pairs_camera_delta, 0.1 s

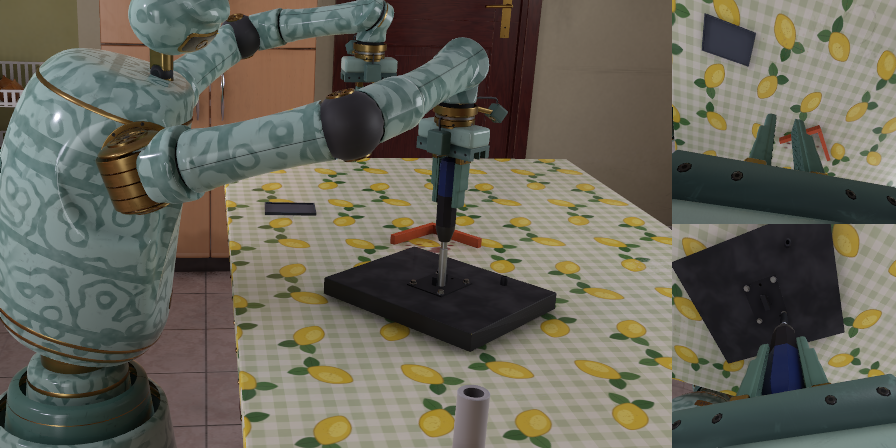R 181 -43 1490, -4 95 31, 68 25 -69, 31. L 65 -232 1973, -4 95 31, 98 -2 19, 20. Base. Camera 617, 4 -95 -31

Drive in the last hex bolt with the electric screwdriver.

R: position x=+0 y=-25 z=+15 rotation rx=-0.1 ry=+0.1 rz=-0.2 grip=-9 | L: position x=+0 y=+0 z=+0 | base forward=+0 left=+0 turn_left=+0.0
